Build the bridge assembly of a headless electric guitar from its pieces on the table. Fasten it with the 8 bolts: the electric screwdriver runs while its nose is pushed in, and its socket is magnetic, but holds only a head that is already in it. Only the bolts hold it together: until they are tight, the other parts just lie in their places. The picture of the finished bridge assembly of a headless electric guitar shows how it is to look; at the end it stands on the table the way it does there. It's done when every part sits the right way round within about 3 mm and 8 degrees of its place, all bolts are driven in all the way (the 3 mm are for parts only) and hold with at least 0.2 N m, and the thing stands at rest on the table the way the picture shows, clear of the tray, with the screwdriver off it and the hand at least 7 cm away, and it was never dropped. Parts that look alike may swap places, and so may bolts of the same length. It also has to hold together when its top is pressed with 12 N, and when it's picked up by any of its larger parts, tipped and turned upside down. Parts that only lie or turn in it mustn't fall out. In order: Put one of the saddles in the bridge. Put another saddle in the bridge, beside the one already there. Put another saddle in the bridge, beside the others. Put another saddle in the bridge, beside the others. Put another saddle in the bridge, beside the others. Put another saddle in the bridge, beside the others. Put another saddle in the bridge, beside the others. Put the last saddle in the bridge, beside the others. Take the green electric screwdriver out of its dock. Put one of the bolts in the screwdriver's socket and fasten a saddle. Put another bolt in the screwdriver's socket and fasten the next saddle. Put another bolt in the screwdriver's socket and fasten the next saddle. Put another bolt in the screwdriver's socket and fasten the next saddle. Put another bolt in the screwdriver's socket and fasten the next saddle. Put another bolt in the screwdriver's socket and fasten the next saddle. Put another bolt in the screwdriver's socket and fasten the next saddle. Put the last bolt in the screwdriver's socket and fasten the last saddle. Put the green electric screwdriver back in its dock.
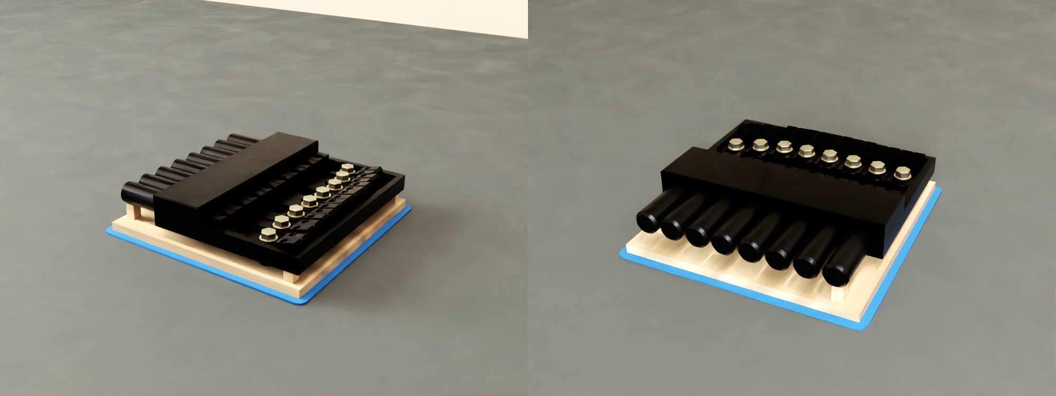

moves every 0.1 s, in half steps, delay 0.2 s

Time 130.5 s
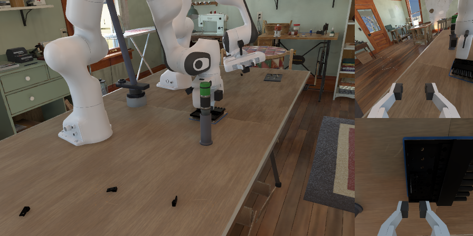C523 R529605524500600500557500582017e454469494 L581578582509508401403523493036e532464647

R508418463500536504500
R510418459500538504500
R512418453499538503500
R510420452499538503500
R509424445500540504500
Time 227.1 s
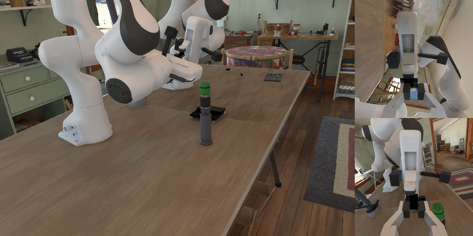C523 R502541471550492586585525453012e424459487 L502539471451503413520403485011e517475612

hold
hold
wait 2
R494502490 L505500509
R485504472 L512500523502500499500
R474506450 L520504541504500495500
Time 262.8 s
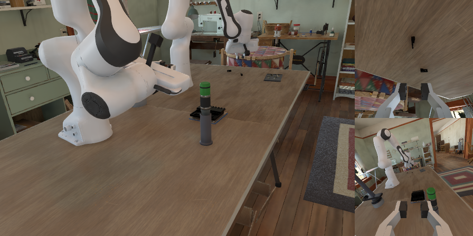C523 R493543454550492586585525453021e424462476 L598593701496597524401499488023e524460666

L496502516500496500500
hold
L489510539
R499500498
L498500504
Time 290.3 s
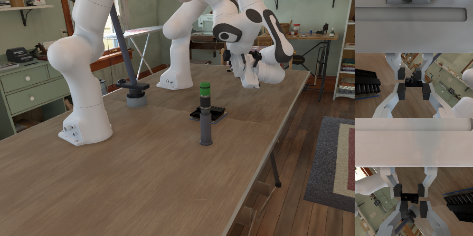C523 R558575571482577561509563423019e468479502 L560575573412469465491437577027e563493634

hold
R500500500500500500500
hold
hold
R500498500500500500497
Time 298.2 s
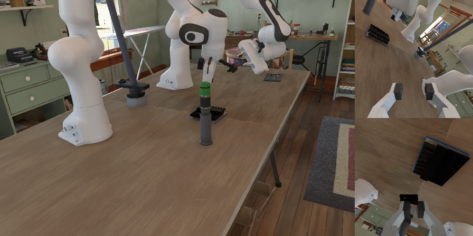C523 R527586545493596528471524408011e443462508 L580579625415515449455429554036e555477654

R446562472473528498500 L506508611521490469500
R445568475474526495500 L502508608522490470500
R454570481478520495500 L502512608524488469500
R468568489484516496500 L504512607523486468500
R482562494492510498500 L501516607521486469500
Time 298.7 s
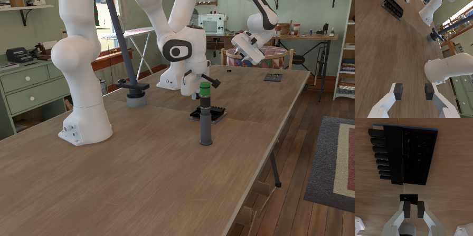C523 R513602538500600505449504414011e446464510 L582581655430547446431436534036e542468663

R492550498 L498518609522486470500
R496530498 L500518608522488470500
L503520606524486469500
L501522602522486470500
L498524602521486469500
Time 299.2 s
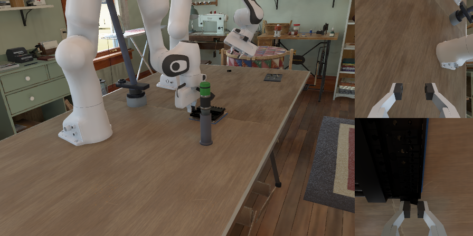C523 R510613537501600501446501416011e454468512 L582586684454573449412453512036e531463669

R500500500 L497526603521484469500
L497528603521484469500
L497532603521484469500
L499538599520484471500
L498550593518486475500
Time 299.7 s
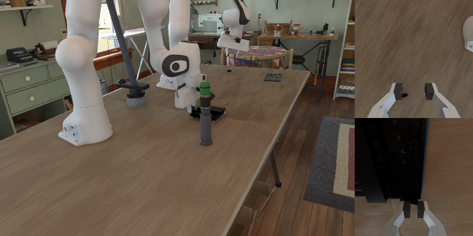C523 R510613537501600501446501416011e454468512 L582593711484590459402479493036e527462675

L499562583514488477500e561530519
L500572566511492484500
L502576546509494488500
L502568520
L502554499502496496500
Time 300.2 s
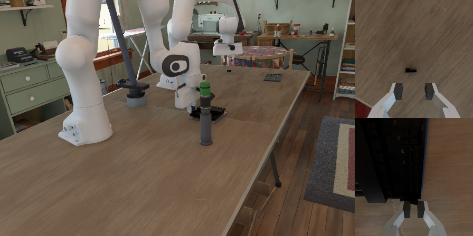C523 R510613537501600501446501416011e454468512 L581609731503595468402498483036e542470680

L502530492
L501512497
hold
hold
hold
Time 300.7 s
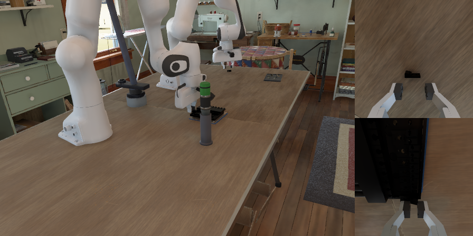C523 R511613537501600501446501416011e454468512 L581616731505595469402500481036e547474683

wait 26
R498500501497500499500
R496500500
R496502500
R497504499
R500506500
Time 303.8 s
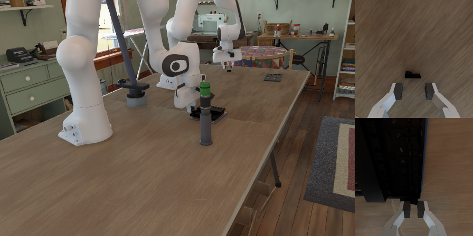C523 R510613537501600500446501416011e454468513 L582616731505595469402500481036e547474682

R500506500
R500506500
R500504500
R502502499
R503502498
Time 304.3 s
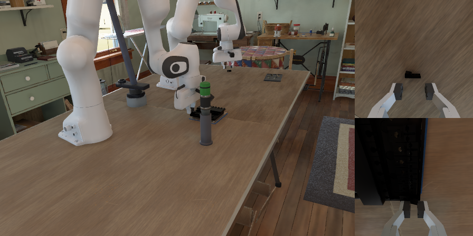C523 R510615537501600500446500416011e455469513 L582616731505595469402500481036e547474682

R502502499
R498502501
R498502501
R498504501
R500504500
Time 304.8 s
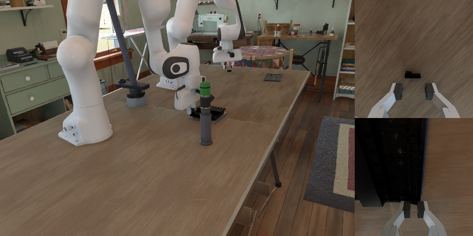C523 R510615537501600500446500416011e456470513 L582616731505595469402500481036e547474682

R500504500
hold
R500502500
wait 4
Re499500510
hold
hold
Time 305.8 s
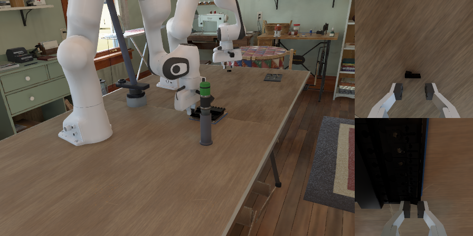C523 R510616537501600500446500416011e456470514 L582616731505595469402500481036e547474683

hold
hold
R500500500
R500498500
hold
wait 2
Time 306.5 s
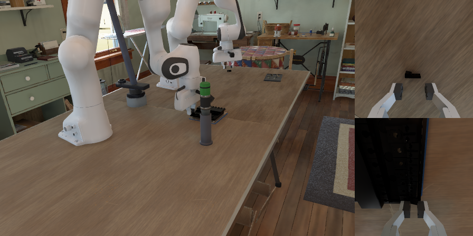C523 R510616537501600500446500416011e456470514 L582616731505595469402500481036e547474683

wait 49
R500500500500500500514
R500500500500500500506
hold
hold
hold
hold
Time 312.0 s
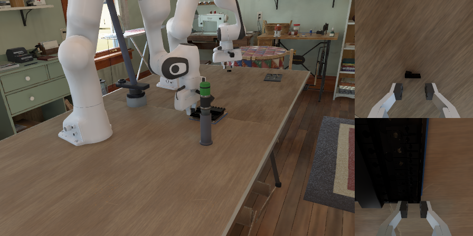C523 R510616537501600500446500416017e456470514 L582616731505595469402500481036e547474682

hold
L502506499
L505512497
R500492500 L504516495
R500482500 L502512496
R500470500 L501508497
R500460500 L501504497
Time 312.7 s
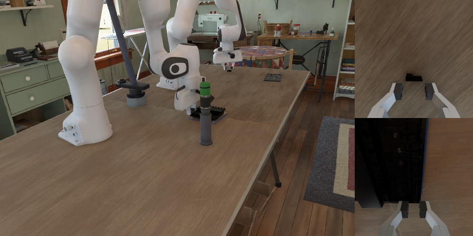C523 R510615537501600500446501416017e454469514 L582619730505595469402499481036e549476683

R503456501
R501460502 L500502500
R500476500
R500490500 L500502500
hold
